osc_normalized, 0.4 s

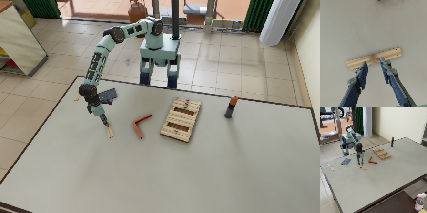R 685 -162 67, 0 0 -100, 78 63 1, 34. Base. Camera 1196 396 1025, -57 -20 -80, -24 97 -8

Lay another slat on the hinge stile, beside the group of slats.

[0.005, -0.006, -0.010, 0.007, 0.004, -0.002, 0.51, 0.000, 0.000, 0.000]
